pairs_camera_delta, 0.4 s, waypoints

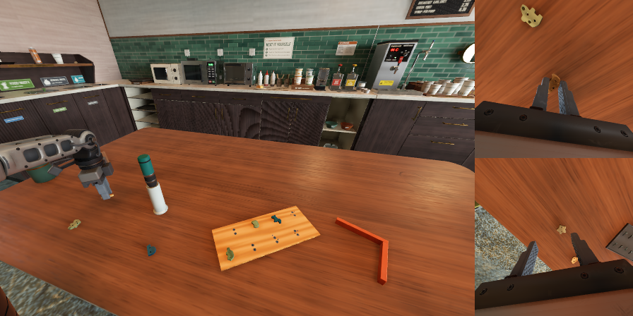R 457 258 220, 0 86 51, 67 -38 64, 60. L -470 128 595, 0 87 49, -40 -44 80, 18. Base. Head 26 30. Camera 464, 0 -86 -51

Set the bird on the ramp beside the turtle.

R: position x=+20 y=+62 z=+29 rotation rx=+0.2 ry=+7.4 rz=+4.2 | L: position x=+51 y=+8 z=-87 rotation rx=-3.2 ry=-10.4 rz=-6.9 grip=-18 | base forward=+0 left=+0 turn_left=+0.0 | head pan=-0.1 tilt=+0.0
